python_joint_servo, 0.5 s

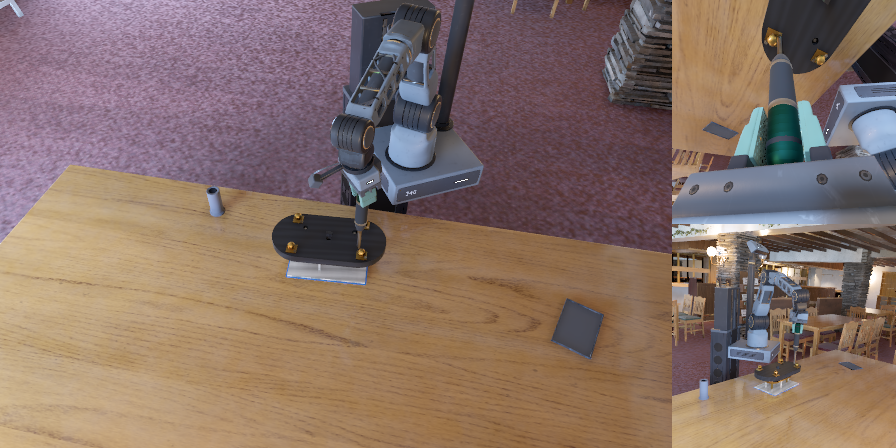R joints 46 16 94 7 80 34, 365 -287 312, -3 20 -98, -99 -14 1, 30. Torso joints 480. Base. Camera 1112 -624 1088, -64 23 -73, 33 94 1
arm.servo_j([0.805, 0.276, 1.639, 0.115, 1.394, 0.600])
arm.gripper.move(0.030)
torso.move(0.480)
base.move(0.000, 0.000, 0.000)

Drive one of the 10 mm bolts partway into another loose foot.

arm.servo_j([0.802, 0.283, 1.663, 0.117, 1.362, 0.598])
arm.gripper.move(0.000)
